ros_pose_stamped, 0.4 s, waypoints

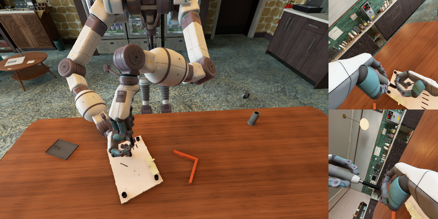R 739 -85 926, 26 94 21, 97 -25 -7, 0, tips 24 52 133, 30 63 135, 9 56 79. L 738 -86 1052, -2 9 -100, -96 27 5, 18, tips 20 -38 152, 33 -80 154, 8 -74 155. Base. Camera 1112 38 1487, -73 3 -68, 5 100 -2
right_pose: {position: {x: 0.7386, y: -0.0846, z: 0.9258}, orientation: {x: -0.511, y: -0.363, z: -0.601, w: 0.495}}
right_gripper: {position: 0.0000}
right_thumb: {thumb_x: 0.0243, thumb_y: 0.0523, thumb_z: 0.1333}
right_index: {index_x: 0.0302, index_y: 0.0629, index_z: 0.1348}
right_middle: {middle_x: 0.0086, middle_y: 0.0563, middle_z: 0.0786}
left_pose: {position: {x: 0.7378, y: -0.0862, z: 1.0524}, orientation: {x: -0.603, y: 0.796, z: 0.044, w: 0.018}}
left_gripper: {position: 0.0184}
left_thumb: {thumb_x: 0.0200, thumb_y: -0.0384, thumb_z: 0.1521}
left_index: {index_x: 0.0328, index_y: -0.0801, index_z: 0.1540}
left_middle: {middle_x: 0.0081, middle_y: -0.0742, middle_z: 0.1548}
base: {forward: 0.0000, left: 0.0000, turn_left: 0.000}

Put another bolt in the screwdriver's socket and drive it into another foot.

right_pose: {position: {x: 0.7385, y: -0.0843, z: 0.9261}, orientation: {x: -0.511, y: -0.363, z: -0.602, w: 0.495}}
right_thumb: {thumb_x: 0.0255, thumb_y: 0.0599, thumb_z: 0.1294}
right_index: {index_x: 0.0296, index_y: 0.0567, index_z: 0.1313}
right_middle: {middle_x: 0.0086, middle_y: 0.0563, middle_z: 0.0785}
left_pose: {position: {x: 0.7373, y: -0.0870, z: 1.0588}, orientation: {x: -0.603, y: 0.796, z: 0.044, w: 0.017}}
left_gripper: {position: 0.0033}
left_thumb: {thumb_x: 0.0259, thumb_y: -0.0702, thumb_z: 0.1395}
left_index: {index_x: 0.0302, index_y: -0.0567, index_z: 0.1452}
left_middle: {middle_x: 0.0084, middle_y: -0.0692, middle_z: 0.1530}
base: {forward: -0.0001, left: 0.0000, turn_left: 0.000}
